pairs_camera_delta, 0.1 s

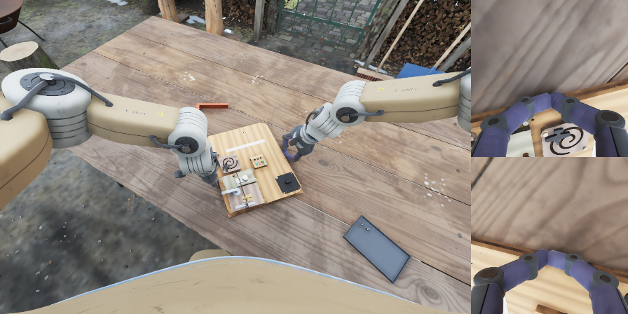R 177 -17 705, -23 31 92, 31 92 -23, 0, tips 0 -7 143, 0 3 141. L -75 56 659, 4 24 97, -30 -92 24, 0, tips 0 7 143, 0 -3 141. Base. Head 0 57. Camera 603, 0 -54 -84

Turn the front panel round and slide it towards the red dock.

R: position x=-4 y=+2 z=-1 rotation rx=+0.0 ry=+0.0 rz=+0.0 thumb thumb_x=+0 thumb_y=+23 thumb_z=-14 index index_x=+0 index_y=-30 index_z=-21 | L: position x=+5 y=-1 z=+0 rotation rx=+0.0 ry=+0.0 rz=-0.1 thumb thumb_x=+0 thumb_y=-23 thumb_z=-14 index index_x=+0 index_y=+30 index_z=-21
